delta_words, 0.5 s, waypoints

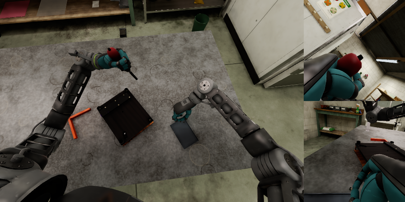R 148 667 146, -1 88 -47, -99 -9 -14, 0, tips 18 40 106, 19 53 108, 7 45 63, -10 43 56. L -89 367 256, 57 -14 -81, -76 28 -59, 0, tips 35 -64 103, 20 -38 68, 5 -37 67, -10 -34 61. Base. Camera 737, 0 93 36, 100 0 0

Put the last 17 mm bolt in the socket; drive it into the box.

R right 3 up 10 away 9 tipnear 10 cw 19t501505497i501495497m500500500r500500500 L up 1 tipaway 0t499499499i501492489m500493490r499492494 B500500500
